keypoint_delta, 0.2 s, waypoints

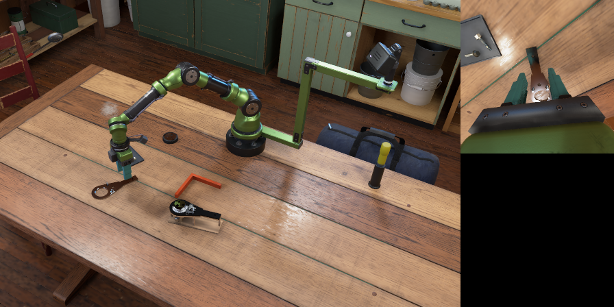R -360 1286 1385, 0 100 0, 57 0 -82, 44. Camera 1348, 2 65 76, 100 -3 0

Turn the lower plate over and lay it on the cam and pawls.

R498520503500499499501499499
